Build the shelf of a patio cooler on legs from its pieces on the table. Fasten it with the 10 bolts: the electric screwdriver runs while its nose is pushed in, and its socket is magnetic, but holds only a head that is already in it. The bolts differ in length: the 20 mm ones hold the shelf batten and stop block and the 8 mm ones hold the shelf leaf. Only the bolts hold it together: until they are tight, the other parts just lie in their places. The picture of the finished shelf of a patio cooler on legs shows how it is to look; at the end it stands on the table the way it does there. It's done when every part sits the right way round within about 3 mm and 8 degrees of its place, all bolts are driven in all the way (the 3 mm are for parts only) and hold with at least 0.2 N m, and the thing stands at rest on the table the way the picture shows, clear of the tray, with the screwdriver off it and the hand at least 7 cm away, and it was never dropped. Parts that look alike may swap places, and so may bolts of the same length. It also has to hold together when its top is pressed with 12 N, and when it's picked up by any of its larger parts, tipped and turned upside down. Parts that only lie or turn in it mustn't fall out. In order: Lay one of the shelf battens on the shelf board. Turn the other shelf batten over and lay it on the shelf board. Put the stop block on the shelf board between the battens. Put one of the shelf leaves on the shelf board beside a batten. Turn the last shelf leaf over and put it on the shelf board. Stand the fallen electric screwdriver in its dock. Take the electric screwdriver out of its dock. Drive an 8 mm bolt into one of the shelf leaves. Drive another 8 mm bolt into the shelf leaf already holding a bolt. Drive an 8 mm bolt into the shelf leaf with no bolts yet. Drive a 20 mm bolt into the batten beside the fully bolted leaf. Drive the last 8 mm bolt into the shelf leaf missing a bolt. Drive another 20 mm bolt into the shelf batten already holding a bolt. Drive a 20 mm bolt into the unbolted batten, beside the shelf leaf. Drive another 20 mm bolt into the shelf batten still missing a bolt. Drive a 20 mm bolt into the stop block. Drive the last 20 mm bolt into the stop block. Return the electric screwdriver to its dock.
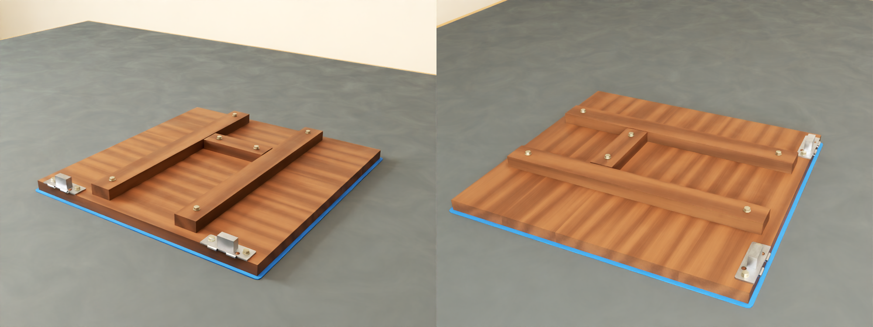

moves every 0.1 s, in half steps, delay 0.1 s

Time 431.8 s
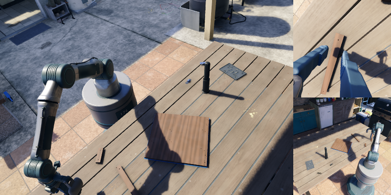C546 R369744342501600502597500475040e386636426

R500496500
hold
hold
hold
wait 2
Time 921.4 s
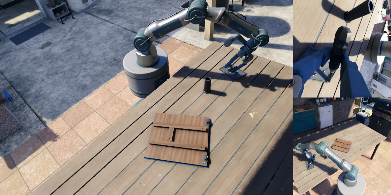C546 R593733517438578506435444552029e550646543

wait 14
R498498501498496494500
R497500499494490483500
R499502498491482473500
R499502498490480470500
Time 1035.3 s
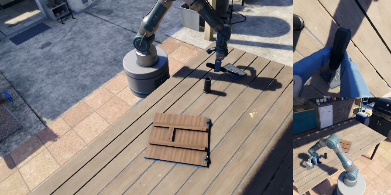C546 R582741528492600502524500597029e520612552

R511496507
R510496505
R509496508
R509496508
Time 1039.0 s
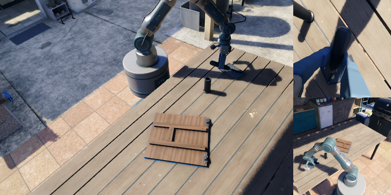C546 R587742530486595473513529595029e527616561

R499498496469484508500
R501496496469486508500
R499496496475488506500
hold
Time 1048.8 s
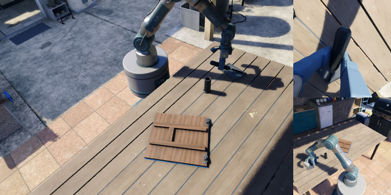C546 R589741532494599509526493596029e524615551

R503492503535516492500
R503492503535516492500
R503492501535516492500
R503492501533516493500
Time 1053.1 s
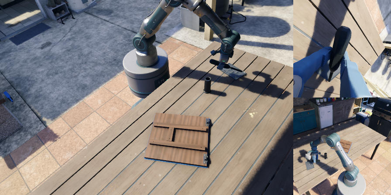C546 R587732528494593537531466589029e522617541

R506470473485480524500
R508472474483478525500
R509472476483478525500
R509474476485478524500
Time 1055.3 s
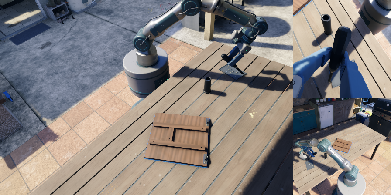C546 R592719515445584499498500600029e542634545

hold
hold
hold
hold
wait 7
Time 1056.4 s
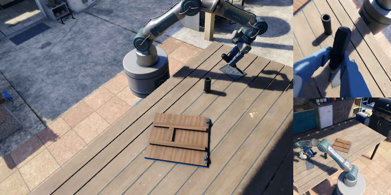C546 R592719514445584499498500600029e542634545

hold
hold
hold
hold
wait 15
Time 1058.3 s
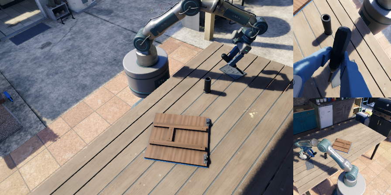C546 R592719514445584499498500600029e542634545

hold
hold
hold
hold
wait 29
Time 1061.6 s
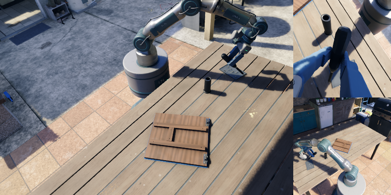C546 R592719515445584499498500600029e542634545

hold
hold
hold
hold
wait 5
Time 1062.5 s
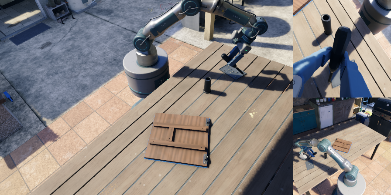C546 R592719515445584499498500600029e542634545

hold
hold
hold
hold
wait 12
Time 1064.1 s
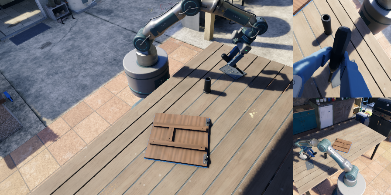C546 R592719514445584499498500600029e542634545

hold
hold
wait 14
R497488497
R493470492
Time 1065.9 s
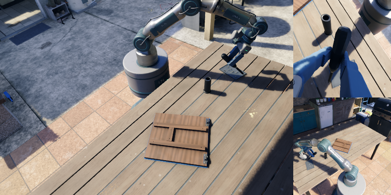C546 R592719515445584499498500600029e542634545

R484456478501498502500
R470452455499494504500
R460460431499492509500
R451470417498490513500
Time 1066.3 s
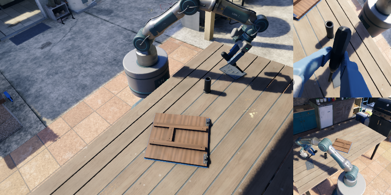C546 R589713510444583498496499600029e540632544

R448480410497488516500
R446484409497486516500
R445486407497486516500
R445486407497486516500
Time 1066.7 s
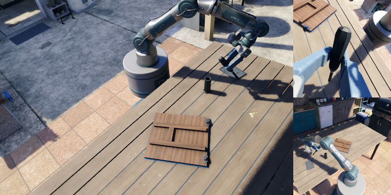C546 R580708491437577493488499599029e538633537

R446486404497486516500
R448486404494486515500
R448488404494486515500
R448490408494486515500
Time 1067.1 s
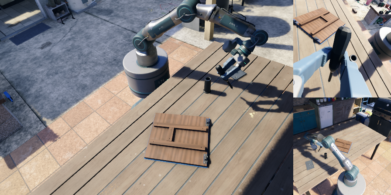C546 R569706472430570486479499598029e536635529

R448490410494486515500
R449488407494486515500
R449488405494486515500
R451492407494486515500
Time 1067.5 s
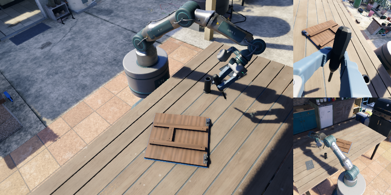C546 R558704452425562477470499595029e533638522

R454492408492486515500
R454492408492486515500
R449492407492486515500
R448492410492486513500
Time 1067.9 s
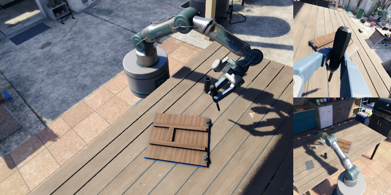C546 R549703432421553468462499592029e531643515

R450494409492486513500
R450494409492486513500
R450494409492486513500
R453492410492484513500
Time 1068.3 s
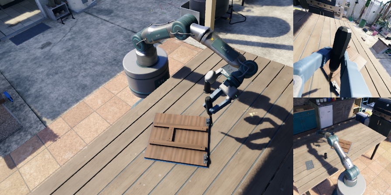C546 R538703413420543459454499589029e527647507

R455492412492484513500
R460492419491486511500
R466492431492490509500
R474494450494492506500
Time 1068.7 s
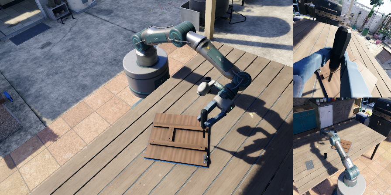C546 R529702394421534449446499584029e523652500

R485494467496494506500
R494496487
R500496500498498501500
hold
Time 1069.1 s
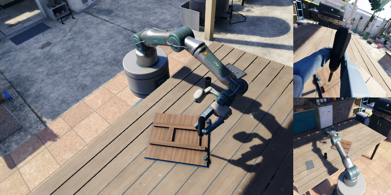C546 R525702386422530446443499582029e521656496

hold
hold
hold
hold
hold
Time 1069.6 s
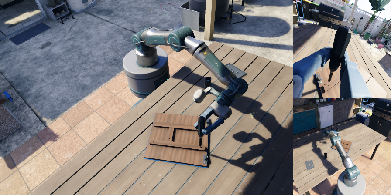C546 R525702386422530445442499582029e521656497

hold
hold
hold
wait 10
R502498506
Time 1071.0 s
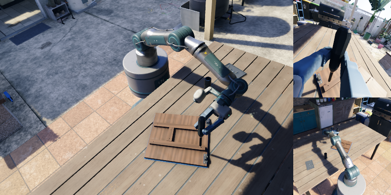C546 R525702386422530445442499582029e521656497

R504500507
R507502508
R507502508
R505502509
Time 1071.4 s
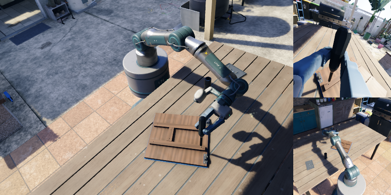C546 R526703387422530445442499582029e522656497

R503502509
R502502506
R499502504
R499502503
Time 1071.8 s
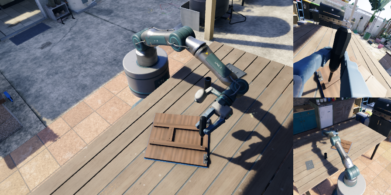C546 R527704388422530445442499582029e523656497

R498502501
R499502503
R499504504
R499504504
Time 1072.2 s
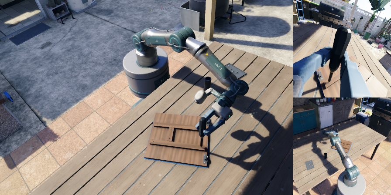C546 R526705388422530445442499582029e523657497

R499506504
R499506504
R499506504
R499506504
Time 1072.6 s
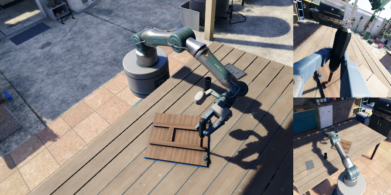C546 R526707388422530445442499582029e523658497

R499506503
R499496503
hold
hold
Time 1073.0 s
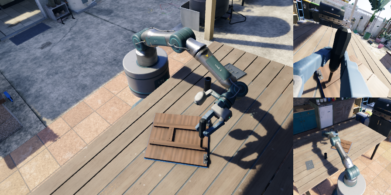C546 R526708388422529445442499582029e523658497

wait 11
R499500504
R499504504
R501508502
R501508502
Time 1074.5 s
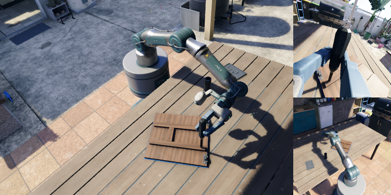C546 R526708388422529445442500582029e523658497

hold
R499504503
R499506503
hold
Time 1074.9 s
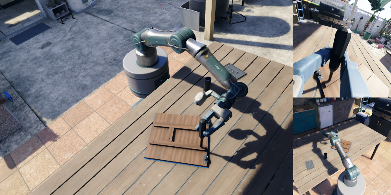C546 R527709388422529445442499582029e523659496

R499506503
R499506503
hold
R499506503
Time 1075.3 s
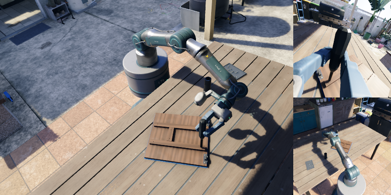C546 R527709388422529445442499582029e523659496

hold
hold
R498506501
R498508501
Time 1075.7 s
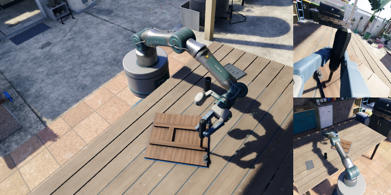C546 R527709388422529445442499582029e523659496

hold
R499506503
hold
hold
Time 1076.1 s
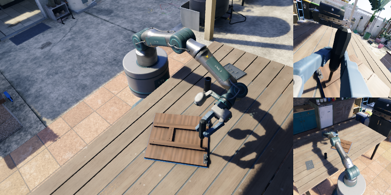C546 R527709388422529445442499582029e523659496

R499506503
hold
hold
R498506501
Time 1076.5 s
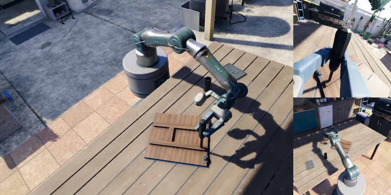C546 R527710388422529445442499582029e523659496

hold
R499508503
hold
R499506503
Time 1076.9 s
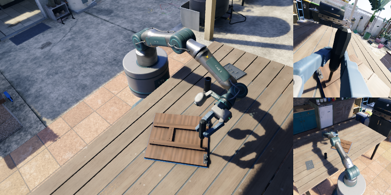C546 R527710388422529445442499582029e523659496

hold
hold
R499506503
hold
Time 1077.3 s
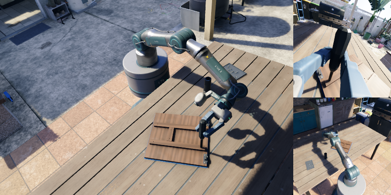C546 R527710388422529445442499582029e523659496

R498508501
hold
hold
R499506503
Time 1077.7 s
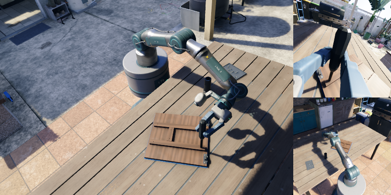C546 R527710388422529445442499582029e523660496

hold
R499506503
hold
hold
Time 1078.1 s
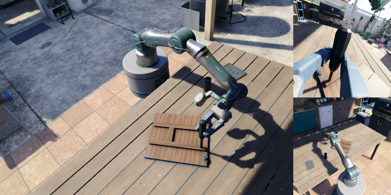C546 R527710388422529445442499582029e523659496

R499508503
hold
hold
hold
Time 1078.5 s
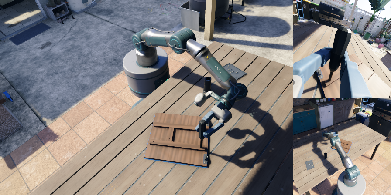C546 R527711388422529445442500582029e523659496

hold
hold
hold
hold
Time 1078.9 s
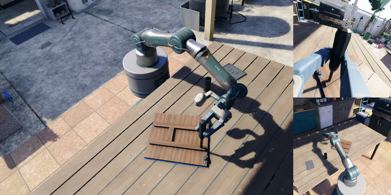C546 R527711388422529445442500582029e523660496

hold
R498508501
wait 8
R499506503
hold
hold
R498508501
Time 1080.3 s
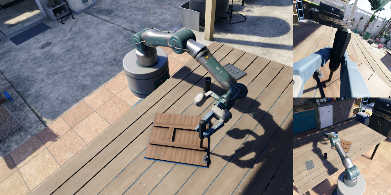C546 R527711388422529445442499582029e523660496

hold
hold
hold
hold
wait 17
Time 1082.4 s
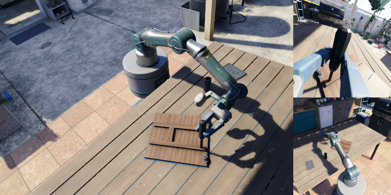C546 R527711388422529445442499582029e523660496

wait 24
R499496503
R499476503
R506462513
R519458532499496498500
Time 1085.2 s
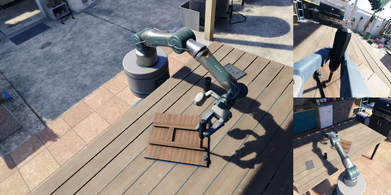C546 R527709388422529445442499582029e523659496

R534468556499492498500
R547480577499490498500
R557492588499490498500
R561498591501492497500
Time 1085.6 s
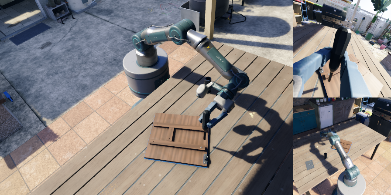C546 R533704398425530441438500579029e524648504

R561500591501492497500
R561498593501490497500
R559496594499490498500
R556496591501490497500
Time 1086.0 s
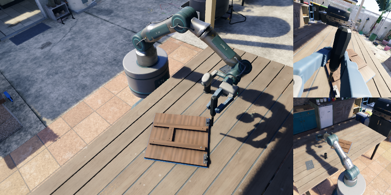C546 R546704417430531436432500574029e529639516

R554496589501490497500
R554496589501490497500
R554496589502490499500
R554498589502490499500
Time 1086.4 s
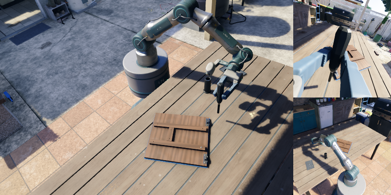C546 R557703436436532430427501568029e532632527

R554498589501490497500
R555498593501490497500
R557498593502490499500
R560496589502490499500
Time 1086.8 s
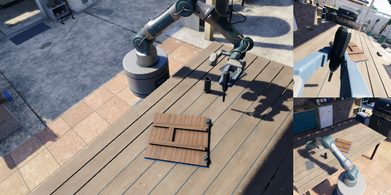C546 R569704455442533426421501562029e535629538

R559496588501490497500
R558496590501490497500
R556496591502488499500
R556500591504488499500
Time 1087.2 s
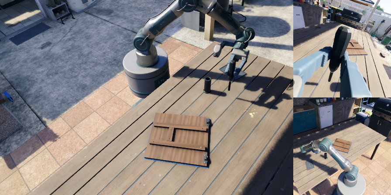C546 R582703473448534422417501556029e539629549

R556500591504490499500
R556498591502490499500
R552506584502490499500
R542518572502492499500
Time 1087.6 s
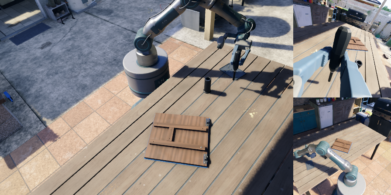C546 R594704493455536418413500549029e543630559

R528528552500494500500
R515532531500496500500
R505524513
R499510504
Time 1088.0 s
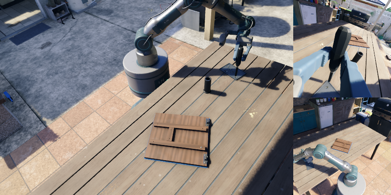C546 R601709504458536417410500545029e547635566

R498500501
hold
hold
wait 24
R499498504
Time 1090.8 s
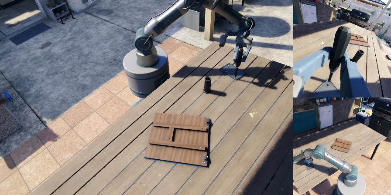C546 R601711505458536417410499544029e548636566

R503502509
R505506513
R505506513
R501502510
